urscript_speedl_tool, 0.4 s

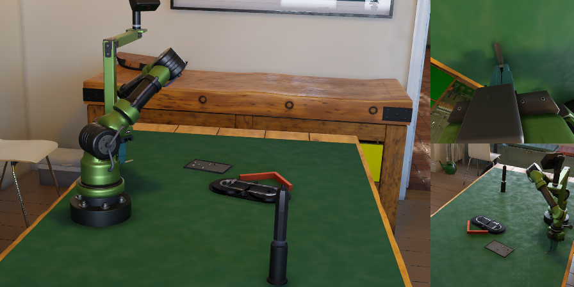R -307 651 1964, 0 100 0, 71 0 -70, 6. Camera 1449, 1 29 96, 100 -3 0

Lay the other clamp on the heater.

speedl(in_tool([0.076, 0.120, -0.050, 0.01, 0.00, -0.09]), a=5)
rq_move(255)
